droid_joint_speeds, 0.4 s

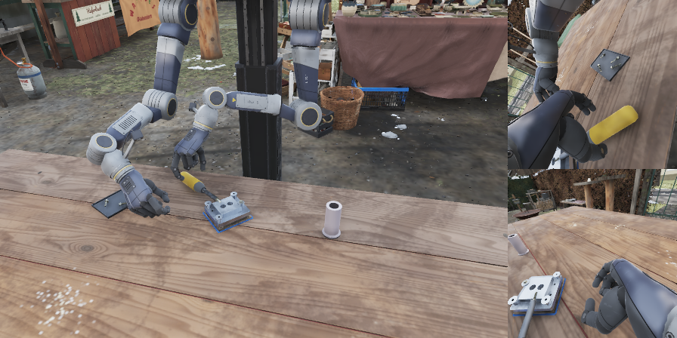R joints 13 34 -13 51 61 -75 -29, 554 -81 71, -33 58 -75, 87 50 0, 11, tips 18 28 106, 18 66 108, 6 44 74, -10 40 66, -21 39 59. L joints -8 13 -51 96 -10 -72 22, 374 -97 69, 8 9 -99, -80 60 -1, 62, tips 15 -8 124, 23 -85 125, 7 -85 125, -10 -40 66, -21 -39 60. Torso joints 620. Base. Camera 1216 359 662, -81 -24 -54, -26 96 -4

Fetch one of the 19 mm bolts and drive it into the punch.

[0.00, 0.00, 0.00, 0.00, 0.00, 0.00, 0.00, 0.89, 0.000, 0.000, 0.000, 0.000, 0.000, 0.000, 0.000, 0.000, 0.000, 0.000, 0.000, 0.000, 0.000, 0.000, 0.000, -0.02, -0.04, -0.01, -0.16, -0.05, 0.17, 0.05, 0.35, 0.000, 0.000, 0.000, 0.000, 0.000, 0.000, 0.000, 0.000, 0.000, 0.000, 0.000, 0.000, 0.000, 0.000, 0.000, 0.000, 0.000, 0.000, 0.000]
